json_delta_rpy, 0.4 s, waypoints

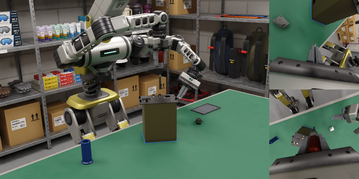R 344 118 1086, 0 0 -100, 9 100 0, 33. L 341 264 875, -4 -69 -72, -65 -53 54, 2. Base. Camera 1397 -947 1420, -73 62 -30, 66 75 -4

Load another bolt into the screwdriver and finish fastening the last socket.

{"right": {"position": {"x": 0.1, "y": -0.4, "z": 1.5}, "rotation": {"roll": -0.3, "pitch": 0.0, "yaw": 0.0}, "grip": 0.21}, "left": {"position": {"x": -2.0, "y": -70.1, "z": 29.9}, "rotation": {"roll": -17.8, "pitch": -27.8, "yaw": -15.3}, "grip": 0.00}, "base": {"forward": 0.2, "left": 0.0, "turn_left": 0.0}}
